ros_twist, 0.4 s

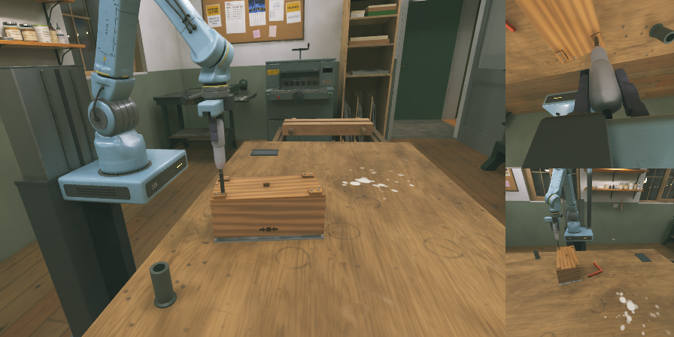R 431 -97 311, 0 0 -100, 0 -100 0, 34. Base. Camera 664 -782 479, -20 91 -35, 98 20 -5

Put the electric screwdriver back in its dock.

twist: {linear: {x: -0.053, y: -0.169, z: 0.001}, angular: {x: 0.00, y: 0.00, z: 0.00}}
gripper: {position: 0.000}
cmd_vel: {linear: {x: 0.000, y: 0.000}, angular: {z: 0.000}}
